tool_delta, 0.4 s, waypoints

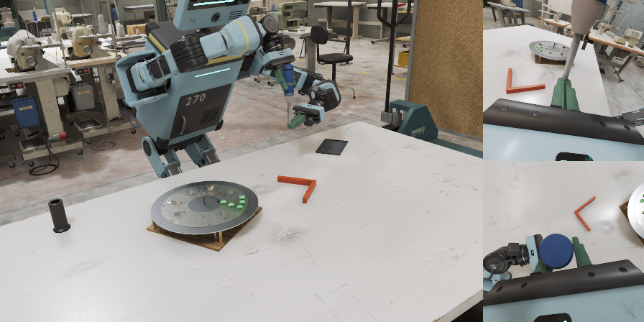R 142 346 1441, 34 86 -37, -74 0 -67, 34. L 150 490 1448, -72 22 -66, -67 1 74, 1. Base. Camera 645, -2 39 92, 100 6 0

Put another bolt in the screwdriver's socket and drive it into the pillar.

R499500503501500500466 L502501502500521500499 B500500500
